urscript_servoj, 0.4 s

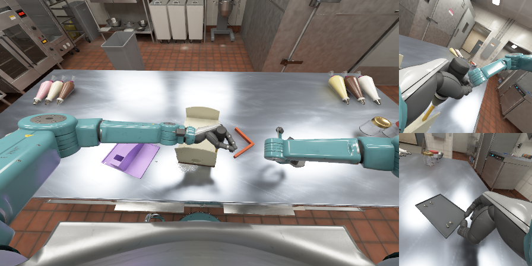R joints 73 50 -113 106 41 -99 -158, 404 -402 35, 44 -24 -87, -49 -87 0, 2, tips 17 35 106, 18 60 108, 7 43 74. L joints 73 28 -102 98 10 16 130, 359 -108 210, -60 -77 -23, -78 62 -5, 0, tips 15 -43 123, 21 -48 125, 5 -40 122. Torso joints 319. Base. Head 1 55. Camera 136 1 604, 58 1 -81, 1 -100 0
servoj([1.2760, 0.8771, -1.9768, 1.8449, 0.7146, -1.7312, -2.7586]) # right
rq_move(250) # right
set_thumb([0.017, 0.035, 0.106]) # right
set_index([0.018, 0.060, 0.108]) # right
set_middle([0.007, 0.043, 0.074]) # right
servoj([1.2657, 0.4835, -1.7849, 1.7187, 0.1789, 0.2770, 2.2728]) # left
rq_move(255) # left
set_thumb([0.015, -0.043, 0.123]) # left
set_index([0.021, -0.048, 0.125]) # left
set_middle([0.005, -0.040, 0.122]) # left
set_torso([0.319])
set_base([0.000, 0.000, 0.0000])
set_head([0.0124, 0.9520])

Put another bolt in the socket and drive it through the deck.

set_thumb([0.017, 0.035, 0.107]) # right
servoj([1.2528, 0.4759, -1.7881, 1.6888, 0.1812, 0.3125, 2.2746]) # left
set_thumb([0.027, -0.075, 0.105]) # left
set_index([0.017, -0.014, 0.101]) # left
set_middle([0.006, -0.033, 0.116]) # left
